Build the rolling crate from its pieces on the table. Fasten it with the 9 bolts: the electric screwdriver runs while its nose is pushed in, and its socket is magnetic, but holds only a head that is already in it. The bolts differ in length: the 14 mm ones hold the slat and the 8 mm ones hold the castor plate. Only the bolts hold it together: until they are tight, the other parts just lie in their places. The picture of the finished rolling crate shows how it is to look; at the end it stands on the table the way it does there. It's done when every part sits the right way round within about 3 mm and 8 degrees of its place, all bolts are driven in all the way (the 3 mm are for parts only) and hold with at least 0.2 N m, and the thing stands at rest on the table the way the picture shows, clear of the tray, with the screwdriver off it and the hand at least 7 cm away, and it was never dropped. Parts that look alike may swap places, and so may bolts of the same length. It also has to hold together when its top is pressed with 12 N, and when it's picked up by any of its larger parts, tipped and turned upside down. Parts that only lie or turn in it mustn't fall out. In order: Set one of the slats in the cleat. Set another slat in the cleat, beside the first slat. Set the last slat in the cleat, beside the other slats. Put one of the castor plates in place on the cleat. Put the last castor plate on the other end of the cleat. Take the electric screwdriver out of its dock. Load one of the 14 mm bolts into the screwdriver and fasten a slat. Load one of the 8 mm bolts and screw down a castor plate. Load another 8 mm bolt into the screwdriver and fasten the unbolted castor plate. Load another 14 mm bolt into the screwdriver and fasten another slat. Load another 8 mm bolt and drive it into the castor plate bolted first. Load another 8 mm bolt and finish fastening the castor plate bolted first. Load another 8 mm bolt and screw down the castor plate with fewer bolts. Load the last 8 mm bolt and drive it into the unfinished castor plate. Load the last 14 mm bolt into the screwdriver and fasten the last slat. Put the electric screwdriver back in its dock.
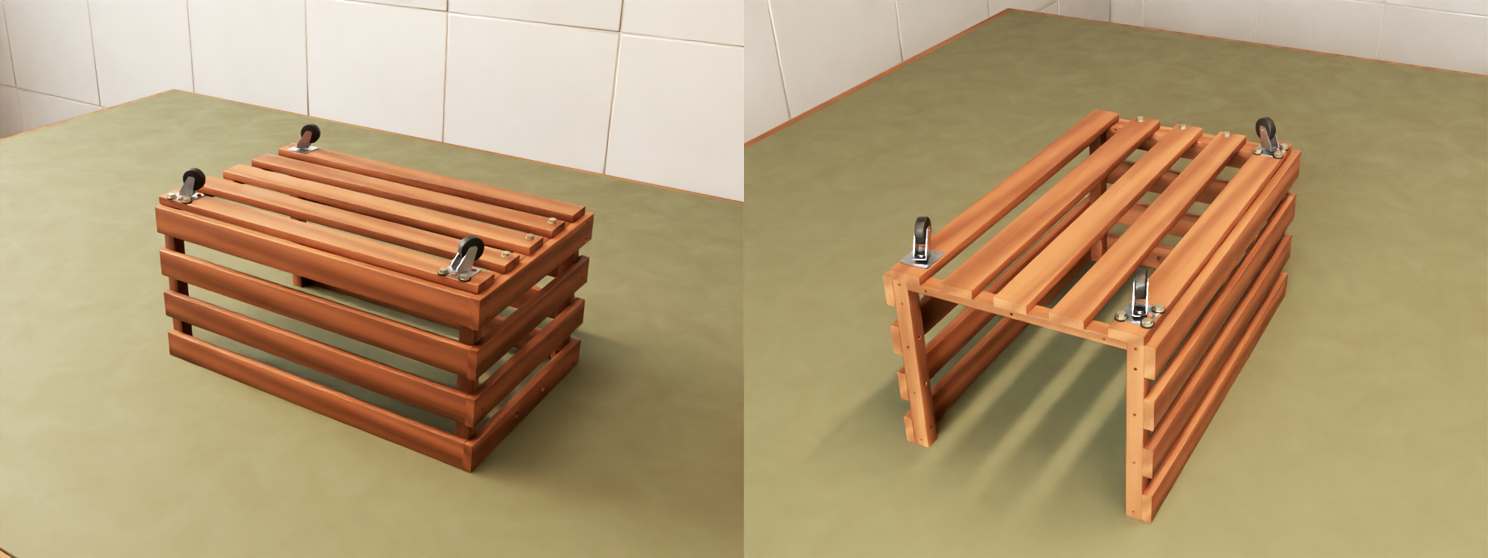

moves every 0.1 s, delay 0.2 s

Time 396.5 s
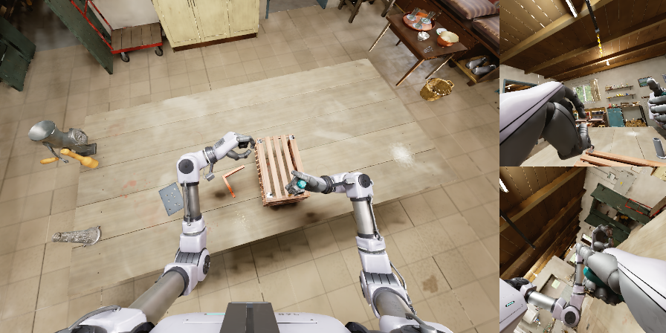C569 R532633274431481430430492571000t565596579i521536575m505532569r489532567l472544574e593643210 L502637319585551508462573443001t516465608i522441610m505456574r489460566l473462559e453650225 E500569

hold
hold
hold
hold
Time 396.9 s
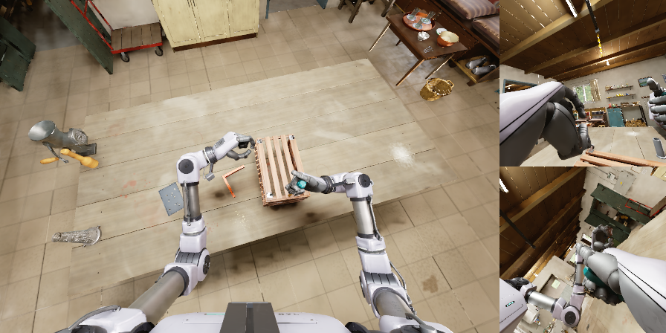C569 R532633274431481430430492571000t565596579i521536575m505532569r489532567l472544574e593643210 L502637319585551508462573443001t516465608i522441610m505456574r489460566l473462559e453650225 E500569

hold
hold
hold
hold
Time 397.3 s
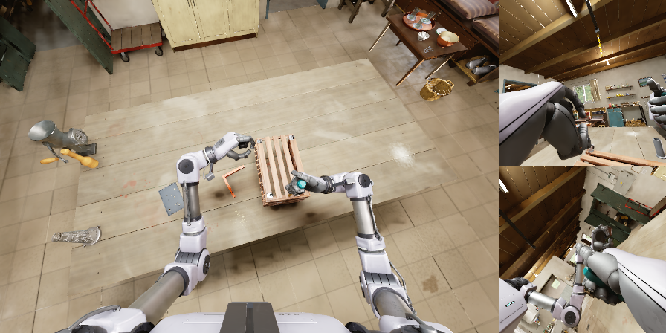C569 R532633274431481430430492571000t565596579i521536575m505532569r489532567l472544574e593643210 L502637319585551508462573443001t516465608i522441610m505456574r489460566l473462559e453650225 E500569

hold
hold
hold
hold
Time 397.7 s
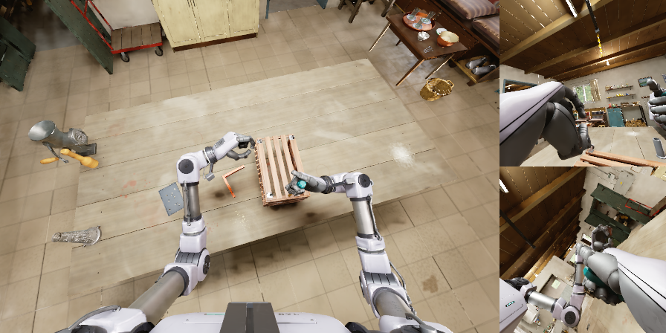C569 R532633274431481430430492571000t565596579i521536575m505532569r489532567l472544574e593643210 L502637319585551508462573443001t516465608i522441610m505456574r489460566l473462559e453650225 E500569

hold
R501503501500500501500i500501493m500502493r500502495l500500497
hold
hold
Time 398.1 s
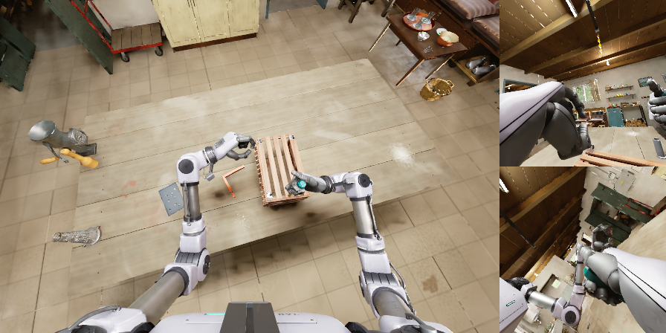C569 R532633274431481430430492571000t565597579i521535575m505532569r490531567l472543574e593643210 L502637319585551508462573443001t516465608i522441610m505456574r489460566l473462559e453650225 E500569

R500503501
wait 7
R501502501
R500500501
R500497500
hold
